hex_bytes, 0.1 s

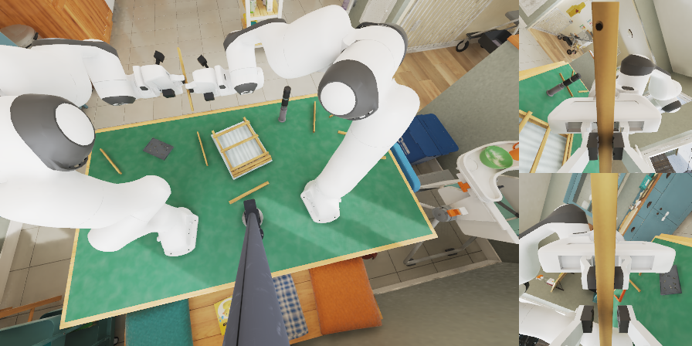R -269 512 555, -98 0 -21, -10 87 48, 25. L -298 495 580, 98 -1 19, 9 -87 -49, 14. Camera 887, 0 93 36, 100 0 0

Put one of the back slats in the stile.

7FD7FF8067EE8117E6FFB800800800800800800FFF
